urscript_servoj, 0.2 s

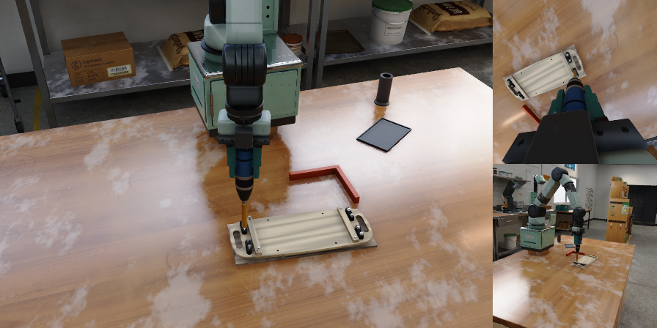R joints 10 33 -3 116 4 29 3, 422 -128 945, 2 -1 -100, -33 -94 0, 36. Camera 1178 -361 1541, -77 24 -59, 30 95 0
servoj([0.1816, 0.5721, -0.0575, 2.0310, 0.0621, 0.5148, 0.0594])
rq_move(157)

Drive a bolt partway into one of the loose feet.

servoj([0.1834, 0.5749, -0.0562, 2.0298, 0.0633, 0.5142, 0.0580])
rq_move(182)
